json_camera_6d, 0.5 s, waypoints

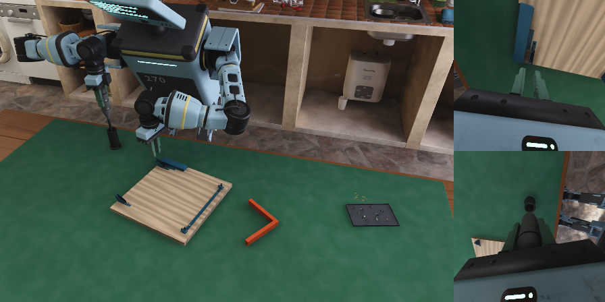R -475 -193 1370, 1 79 61, 11 -60 79, 35. L -270 2 1339, 2 80 61, -49 53 -69, 17. Base. Camera 889, -1 -80 -60
{"right": {"position": [-0.475, -0.193, 1.370], "rotation": [-0.994, -0.056, 0.092, 0.107, -0.604, 0.790], "gripper": 0.035}, "left": {"position": [-0.270, 0.002, 1.339], "rotation": [0.869, 0.287, -0.402, -0.494, 0.533, -0.687], "gripper": 0.017}, "base": [0.000, 0.000, 0.000]}

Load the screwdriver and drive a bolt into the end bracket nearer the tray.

{"right": {"position": [-0.474, -0.212, 1.356], "rotation": [-0.994, -0.057, 0.093, 0.108, -0.600, 0.793], "gripper": 0.025}, "left": {"position": [-0.269, 0.001, 1.338], "rotation": [0.873, 0.279, -0.399, -0.487, 0.528, -0.696], "gripper": 0.017}, "base": [0.000, 0.000, 0.000]}
